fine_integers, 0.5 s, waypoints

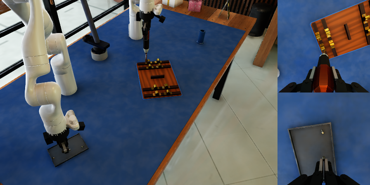R 345 -612 805, 0 0 -100, 87 -49 0, 2. L 289 90 964, 1 1 -100, 34 -94 -1, 30. Camera 875 -877 1617, -40 60 -70, 83 55 0
34454,-61233,80458,27151,15804,-30,160,28869,9030,96443,-30851,-5435,-128,3027

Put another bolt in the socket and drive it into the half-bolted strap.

35667,-57043,83108,27422,16524,1040,0,28895,9134,95623,-30832,-5440,-82,25
